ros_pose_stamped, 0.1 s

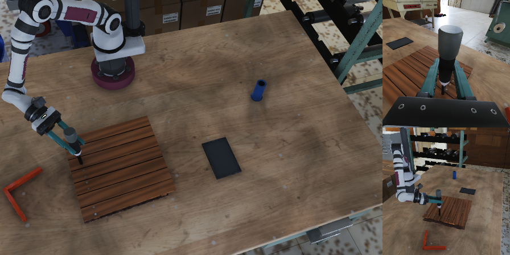R 395 -188 176, 76 57 -31, 60 -80 -1, 29. Camera 1003 -117 1210, -47 24 -85, 32 94 8
pose: {position: {x: 0.3946, y: -0.1878, z: 0.1760}, orientation: {x: -0.769, y: -0.255, z: -0.555, w: 0.187}}
gripper: {position: 0.0289}

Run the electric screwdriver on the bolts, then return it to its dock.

pose: {position: {x: 0.3944, y: -0.1877, z: 0.1765}, orientation: {x: -0.775, y: -0.236, z: -0.560, w: 0.172}}
gripper: {position: 0.0004}
